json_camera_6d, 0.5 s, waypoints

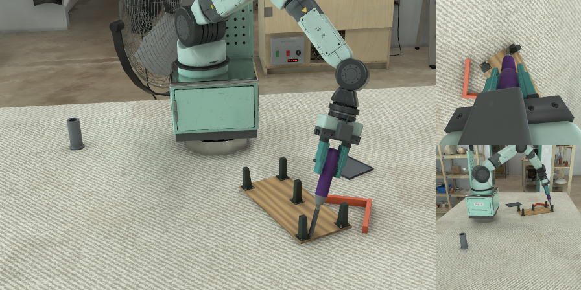R 253 58 1464, -23 97 11, -96 -21 -20, 35. Camera 840, -4 -91 -42
{"arm": {"position": [0.253, 0.058, 1.464], "rotation": [0.167, 0.150, -0.974, -0.958, -0.211, -0.197], "gripper": 0.035}}

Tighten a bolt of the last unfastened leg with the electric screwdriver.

{"arm": {"position": [0.258, 0.047, 1.459], "rotation": [0.172, 0.148, -0.974, -0.953, -0.226, -0.202], "gripper": 0.000}}
